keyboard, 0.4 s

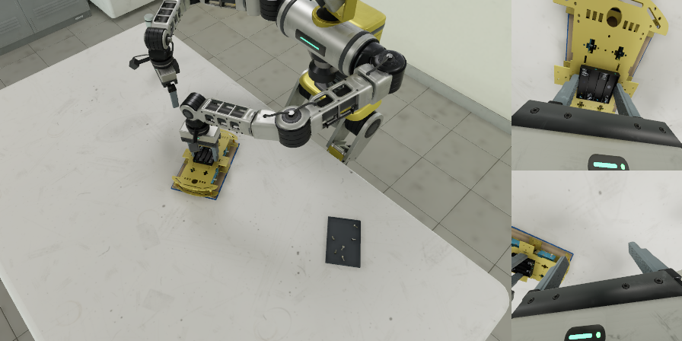R -294 924 1009, 0 100 0, -43 0 90, 110. L -170 1001 806, 4 100 -1, -96 4 28, 63. Base. Camera 1822, -1 80 60, 100 1 0

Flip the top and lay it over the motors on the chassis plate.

L> w3 x10
